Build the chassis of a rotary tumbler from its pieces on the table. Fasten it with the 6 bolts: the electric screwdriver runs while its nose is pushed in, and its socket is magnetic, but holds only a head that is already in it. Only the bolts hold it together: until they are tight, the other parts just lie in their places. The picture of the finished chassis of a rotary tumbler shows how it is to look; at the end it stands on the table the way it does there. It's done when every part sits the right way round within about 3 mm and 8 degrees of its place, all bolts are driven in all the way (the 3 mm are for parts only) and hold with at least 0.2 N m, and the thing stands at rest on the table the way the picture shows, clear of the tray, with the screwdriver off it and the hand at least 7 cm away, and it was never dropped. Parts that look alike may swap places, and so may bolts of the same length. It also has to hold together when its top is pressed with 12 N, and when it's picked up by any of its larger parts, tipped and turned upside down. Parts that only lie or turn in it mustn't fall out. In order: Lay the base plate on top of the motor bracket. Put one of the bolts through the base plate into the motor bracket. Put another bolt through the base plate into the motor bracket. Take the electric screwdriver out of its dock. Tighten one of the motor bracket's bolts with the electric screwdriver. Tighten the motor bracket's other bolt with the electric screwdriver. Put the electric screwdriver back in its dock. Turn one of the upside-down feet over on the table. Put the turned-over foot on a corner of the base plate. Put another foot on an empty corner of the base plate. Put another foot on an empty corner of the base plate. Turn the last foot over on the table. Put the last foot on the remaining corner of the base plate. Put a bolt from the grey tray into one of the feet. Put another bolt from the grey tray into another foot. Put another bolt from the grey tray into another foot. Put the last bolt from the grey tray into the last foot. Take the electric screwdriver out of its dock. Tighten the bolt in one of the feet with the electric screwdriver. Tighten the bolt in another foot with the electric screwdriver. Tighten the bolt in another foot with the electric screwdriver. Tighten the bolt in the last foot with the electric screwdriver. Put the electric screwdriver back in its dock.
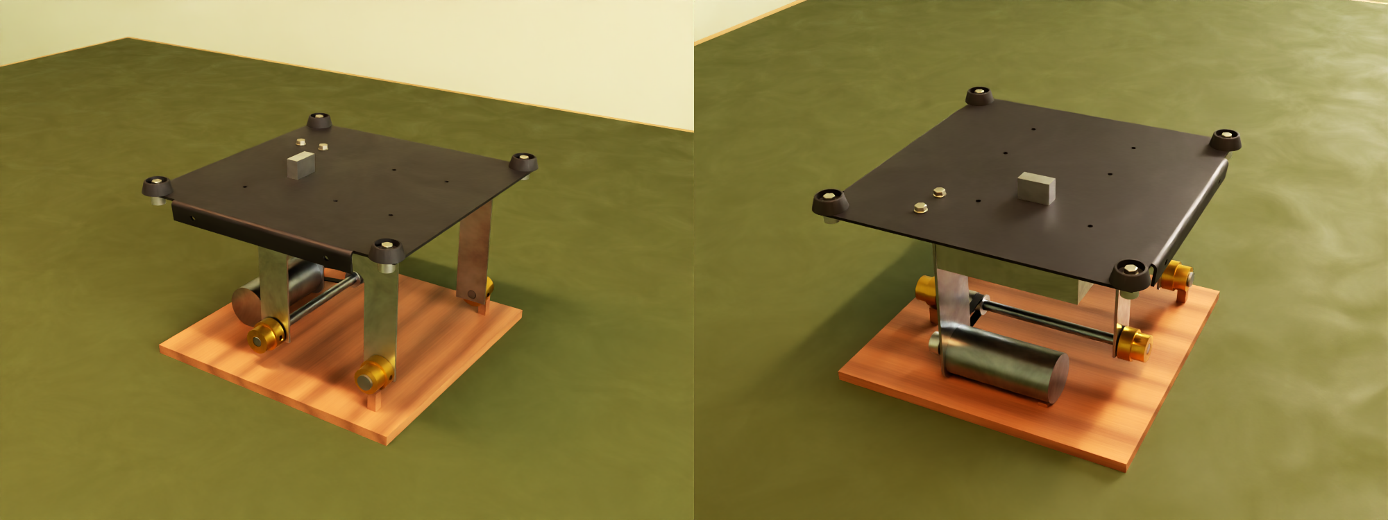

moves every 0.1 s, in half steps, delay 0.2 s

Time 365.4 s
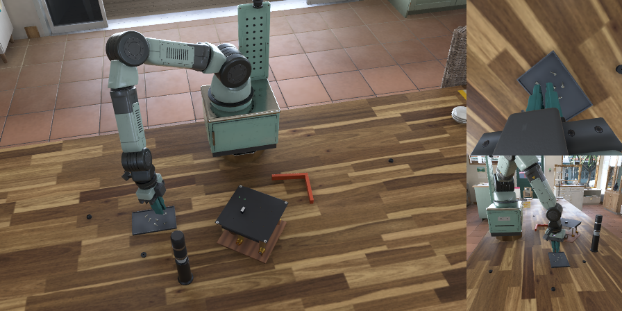C544 R431792489519598496481499402009e417666535

R517506513500444498500
R513508511500458498500
R510510505500472498500
R506506502500486500500
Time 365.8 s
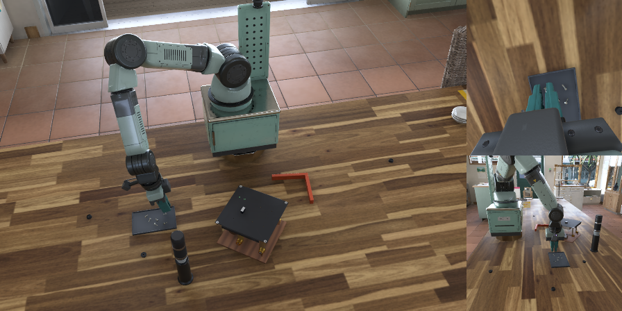C544 R435793492520598504523499403009e415669536

hold
hold
hold
hold
hold
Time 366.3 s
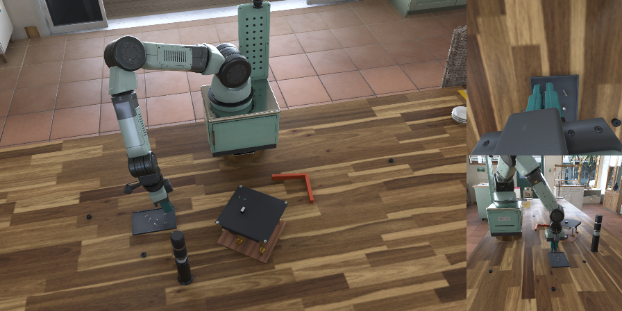C544 R436794492520598505529499404009e415670535

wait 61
R500502500
R500506500
R500508502502498500500
R500510502
R500512500
R500512500500498500500
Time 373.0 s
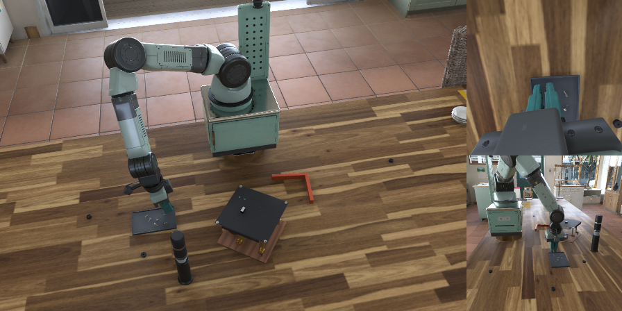C544 R436795492520598506530500405009e415671534

R500510500
R500510500
R500510500
R500510500
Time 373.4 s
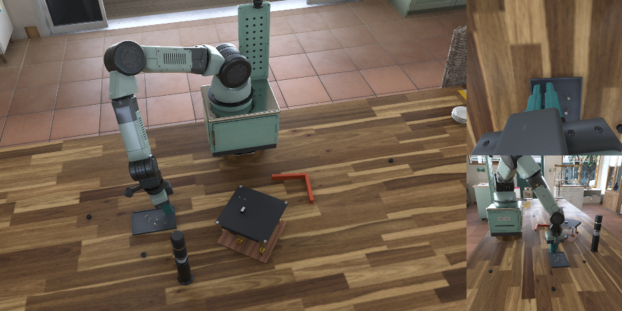C544 R436798492520598506531500405009e415673533

R500508500
R500504500
hold
hold
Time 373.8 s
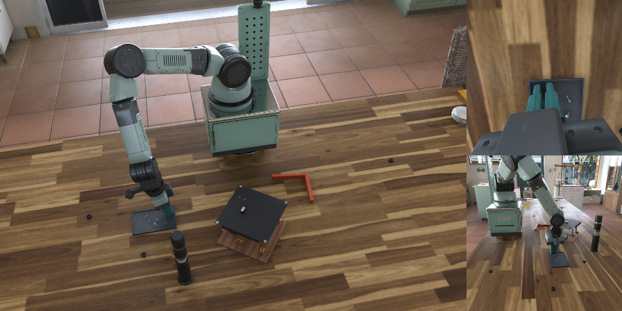C544 R436800492520598506531500405009e415674533

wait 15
R500500500500500500491
hold
hold
hold
hold
hold
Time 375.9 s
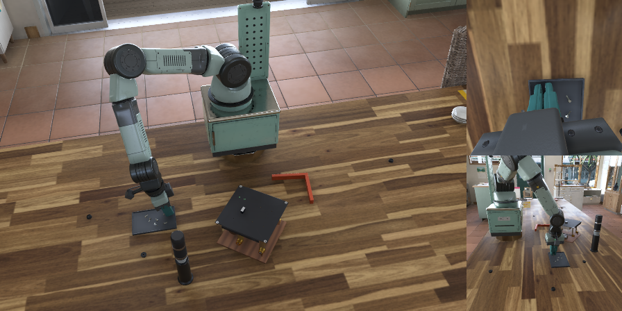C544 R436800492520598506531500405006e415674532

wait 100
R500494500
R502480500498500498500e495490516
R506460499498500496500
R518438496503502492500
R535422493505506484500
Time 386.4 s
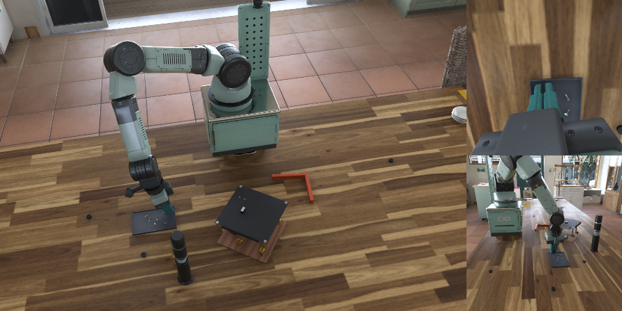C544 R436795492521598505531499405006e414672535

R553418488508510477500
R566418483508512471500
R574422480509512465500
R578424478507512462500
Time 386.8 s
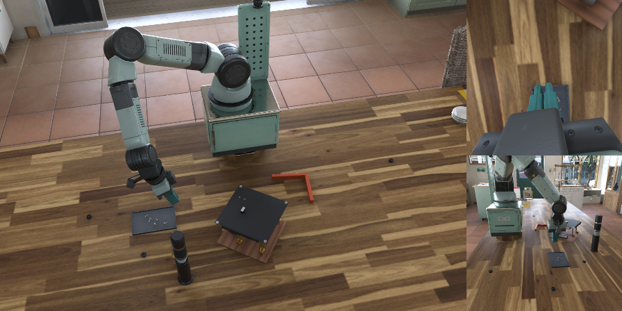C544 R447778490536593508525499403006e415665541

R584428479507514460500
R588434481507516462500e483522513
R592436484505518464500
R597442486503518466500
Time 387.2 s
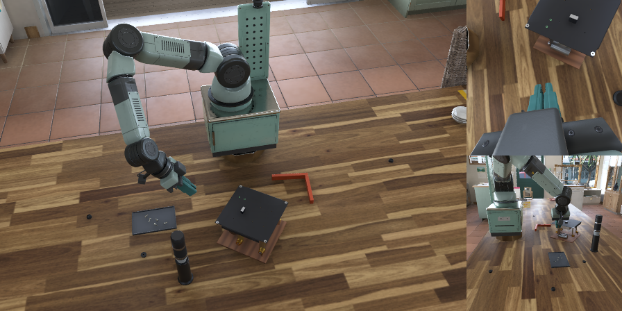C544 R464762485560579508514499401006e412668545

R597454490502518472500
R601464494502518476500
R604476499500520480500
R598494500499520484500
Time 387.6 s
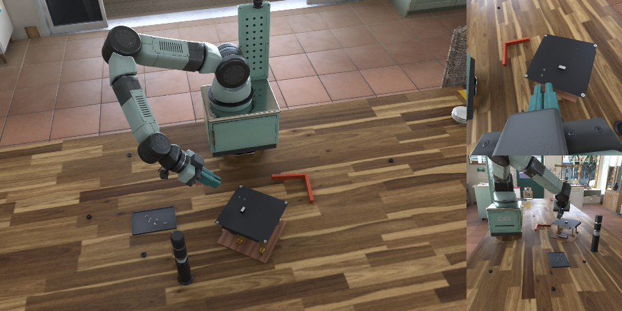C544 R486751483576565500501499400006e411670545

R582518501499516488500
R560536501499512492500
R532542501
R508534501
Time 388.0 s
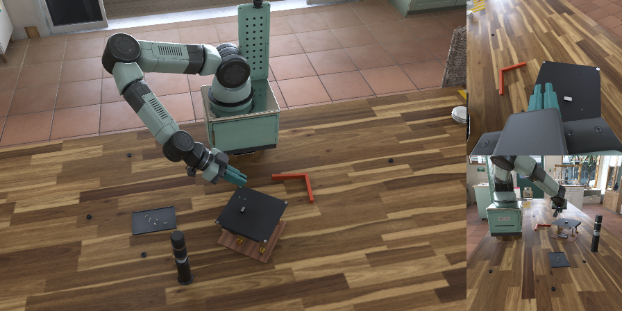C544 R504754483581557491489499401006e410676540

hold
R500504500
hold
hold
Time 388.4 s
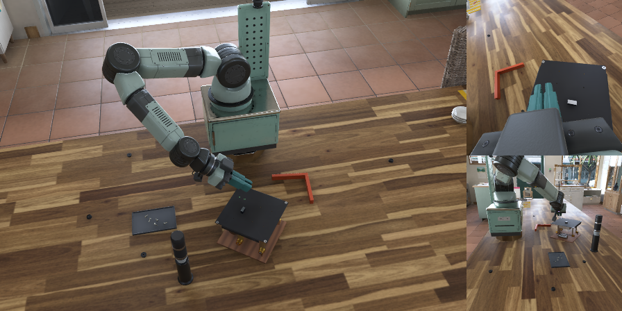C544 R505758483581557490488499401006e410679538

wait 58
R498502500500502498500
R498504500499502490500
R498506500498500478500
R494512501497500462500
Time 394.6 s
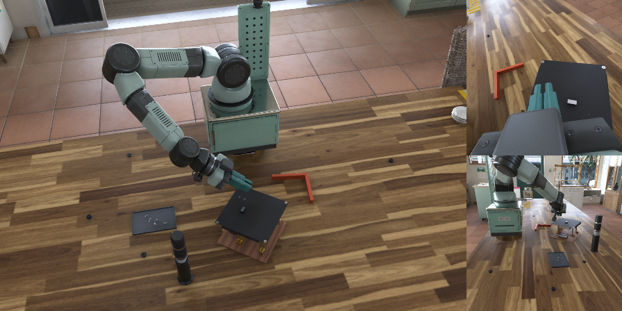C544 R505759483583555489487499401006e408683539

R492516503494500449500
R492516501494500451500
R492514501496500457500
R494512501497500468500
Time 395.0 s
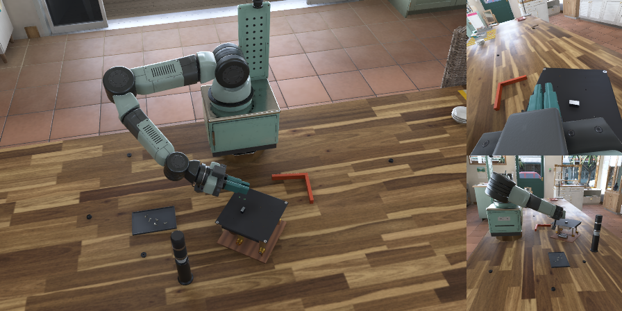C544 R503761483596524488487500401006e402714550

R494512501496500476500
R496512502498500482500
R498510500499500486500
R500510500
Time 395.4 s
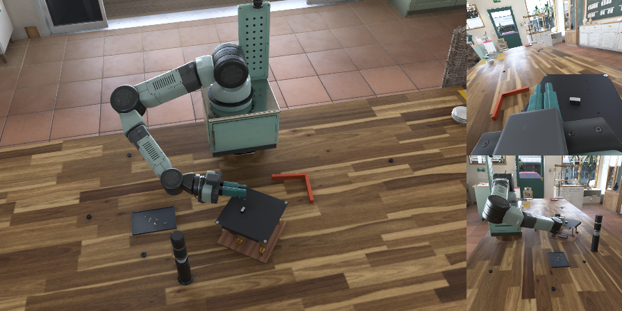C544 R502764484599504487487500401006e404731556

R500510500500500496500
R500508500
R500506500
R500506500
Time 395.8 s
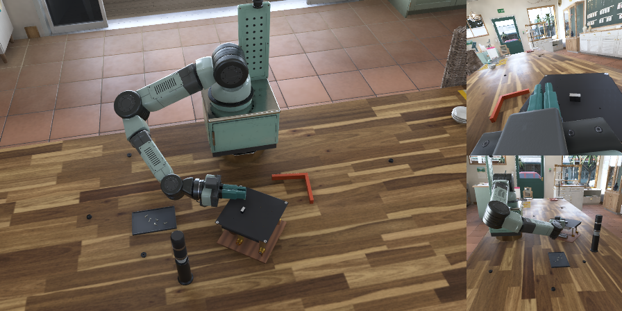C544 R502766484599500487487500401006e405736556

hold
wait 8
R498502500
hold
R498502500
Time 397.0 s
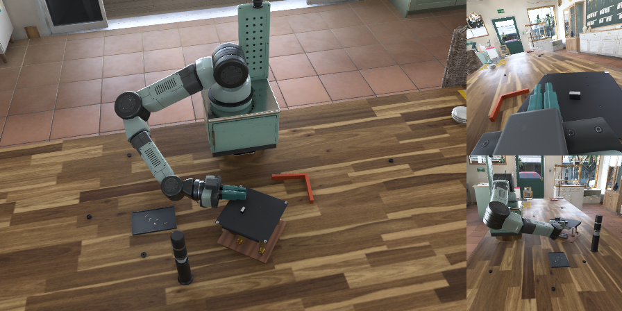C544 R502767484599500487487500401006e405736556

R500502500
R500502500
R500502500
R500504500
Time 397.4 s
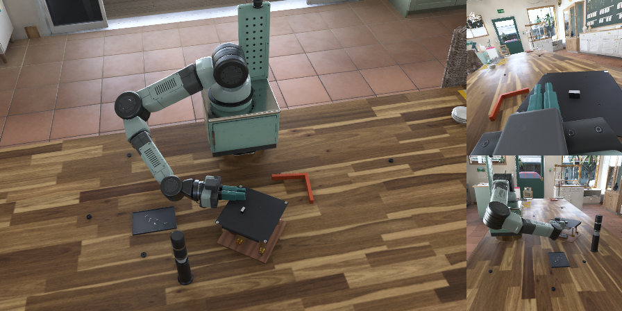C544 R501767484599500487487500401006e405736556

hold
hold
hold
R500500500
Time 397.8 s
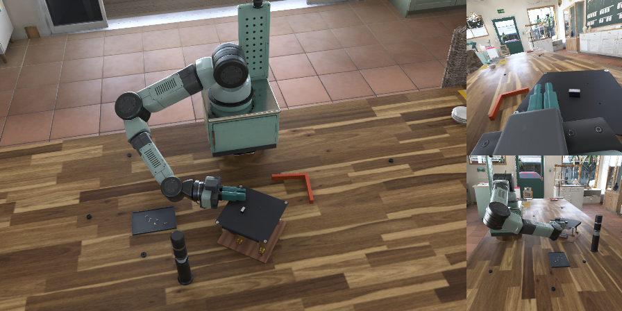C544 R501768484599500487487500401006e405737556

hold
R502502500
hold
R500502500
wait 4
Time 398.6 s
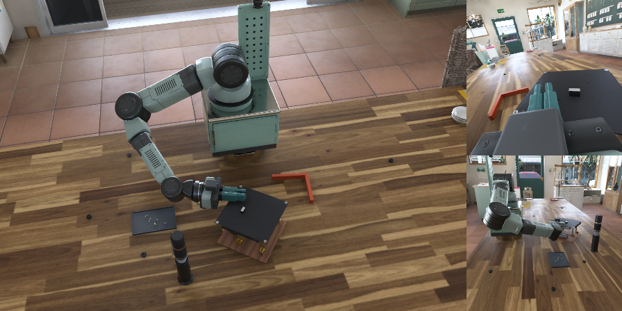C544 R501768484599500487487500401006e406737556

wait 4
R500502500
R500502500500500500514
R500502500500500500506
hold
hold
hold
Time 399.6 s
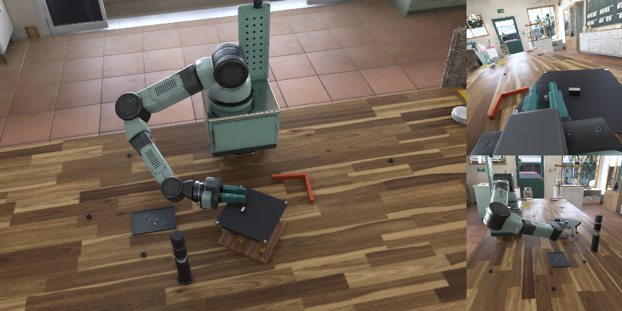C544 R501769484599500487487500401018e406737556

hold
hold
hold
hold
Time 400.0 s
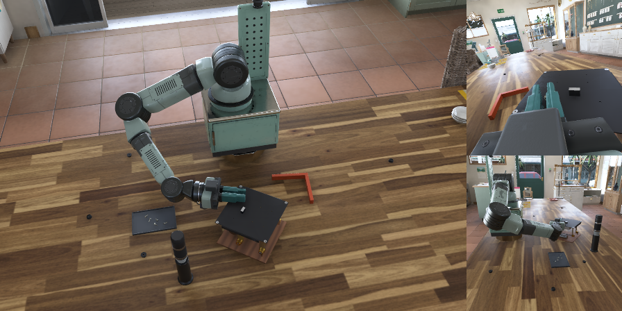C544 R501769484599500487487500401012e406737556

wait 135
R500498500
R500486500
R500470498498500500503
R485466485499516508500
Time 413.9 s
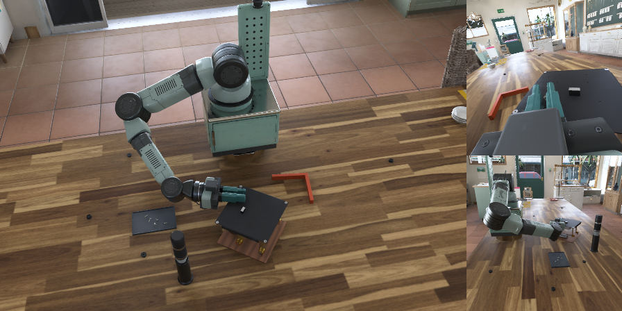C544 R501768484599500487487500401012e405736556

R461470465504536518500
R442482451508552525495
R430496444512560529500
R426506444516562529500
